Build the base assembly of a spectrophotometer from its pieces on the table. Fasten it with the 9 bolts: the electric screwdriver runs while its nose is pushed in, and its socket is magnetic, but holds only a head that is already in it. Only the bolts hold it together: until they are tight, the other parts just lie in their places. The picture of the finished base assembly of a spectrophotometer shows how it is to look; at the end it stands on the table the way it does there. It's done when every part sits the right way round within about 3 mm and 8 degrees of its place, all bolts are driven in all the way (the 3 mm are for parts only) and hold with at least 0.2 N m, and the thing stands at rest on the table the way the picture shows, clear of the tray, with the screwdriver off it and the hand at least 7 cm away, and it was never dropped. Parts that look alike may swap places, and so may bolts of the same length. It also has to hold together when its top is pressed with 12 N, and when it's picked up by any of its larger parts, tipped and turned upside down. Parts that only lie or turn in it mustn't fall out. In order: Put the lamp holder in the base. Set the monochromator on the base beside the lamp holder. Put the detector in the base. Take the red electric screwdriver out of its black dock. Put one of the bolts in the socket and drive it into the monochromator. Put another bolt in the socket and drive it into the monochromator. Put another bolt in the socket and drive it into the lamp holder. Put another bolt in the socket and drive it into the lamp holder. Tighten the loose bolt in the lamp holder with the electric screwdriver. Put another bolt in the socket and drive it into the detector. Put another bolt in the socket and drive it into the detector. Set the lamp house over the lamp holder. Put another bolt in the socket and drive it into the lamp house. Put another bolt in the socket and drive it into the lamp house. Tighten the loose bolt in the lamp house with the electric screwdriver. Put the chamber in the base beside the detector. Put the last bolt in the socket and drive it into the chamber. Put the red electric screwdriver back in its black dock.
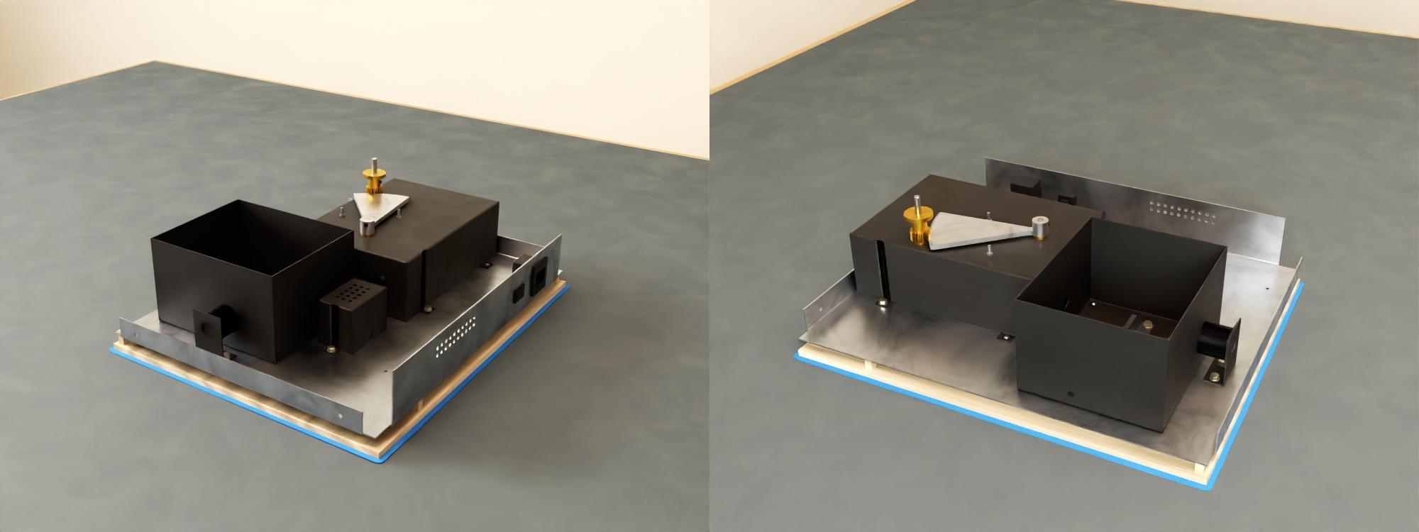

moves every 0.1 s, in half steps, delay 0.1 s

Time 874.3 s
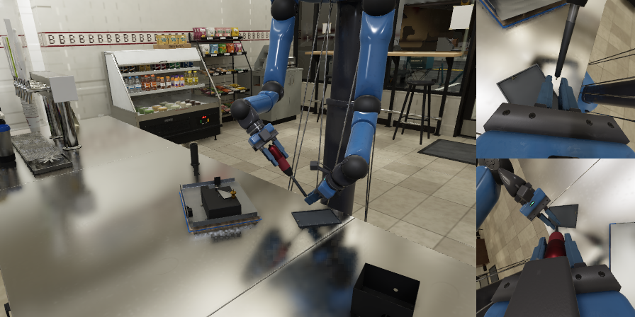C521 R534602508559574467420548464035e535555598 L558636502455573552556478580016e615561538

R494490502
R492488503
R492484503
R491482504
R491484504
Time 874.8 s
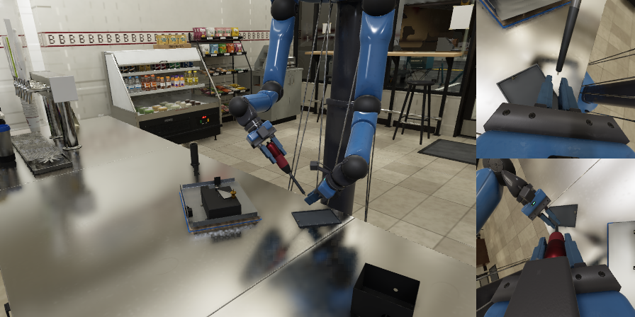C521 R532599508559574467420548464035e534555598 L558636502455573552556478580016e615561538

R494488502
R496494501
hold
hold
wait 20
R498492501
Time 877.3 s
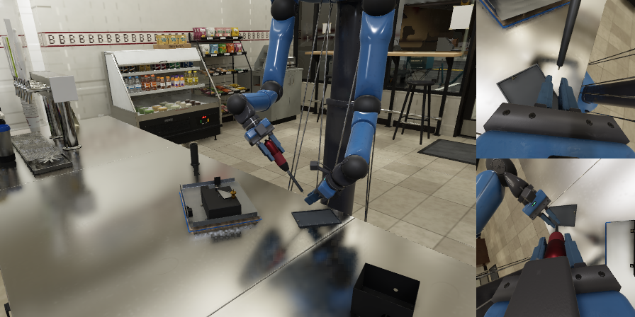C521 R531597508559574467420548464035e534555598 L558636502455573552556478580016e615561538

R492486503
R479476506501504502500
R462462509506510505500
R441454511513516510500
R421454514519524516500
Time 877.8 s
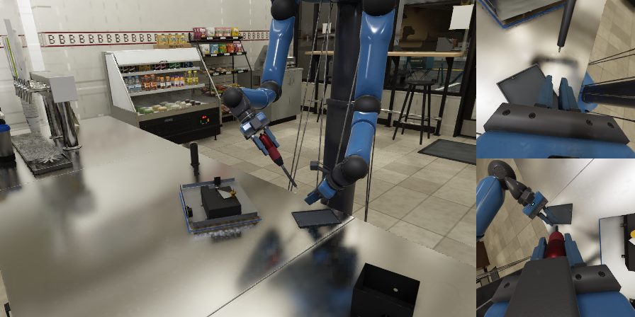C521 R522590510553578467416546473036e531554598 L558636502455573552556478580016e615561538

R408460516524532519500
R396466518524538522500
R392476518525540524500
R389486518523544525500
R389498518522546526500
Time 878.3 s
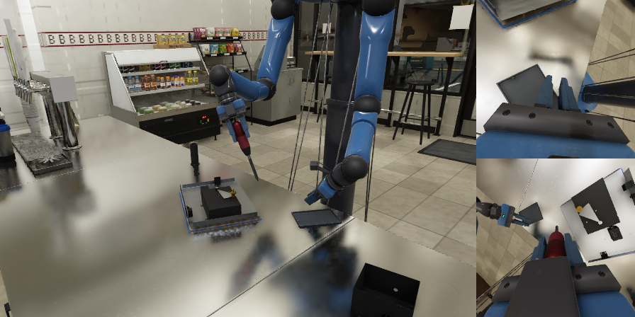C521 R497582514527592472405531510035e526551594 L558636502455573552556478580016e615561538

R388510521522546526500
R396520520521544524500
R407534519517540522500
R426544515512532519500
R451554511507522512500
